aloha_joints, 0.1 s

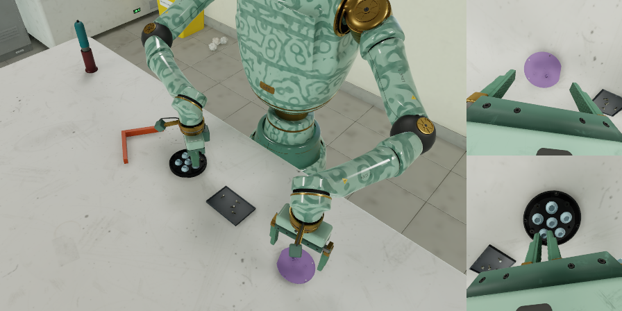R joints 74 9 -86 81 98 -104 137, 473 4 794, 0 0 -100, -53 -85 0, 12. L joints 57 53 -49 80 101 -109 64, 527 413 823, 0 -1 -100, 18 -98 1, 110. Torso joints 288. Camera 989 649 1630, -51 -49 -71, -69 72 0
[1.000, 0.926, -0.863, 1.395, 1.767, -1.911, 1.115, 1.00, 1.287, 0.154, -1.499, 1.417, 1.707, -1.820, 2.392, 0.11, 0.288]

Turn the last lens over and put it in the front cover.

[1.000, 0.926, -0.863, 1.394, 1.768, -1.912, 1.115, 1.00, 1.288, 0.153, -1.499, 1.415, 1.709, -1.821, 2.391, 0.08, 0.288]
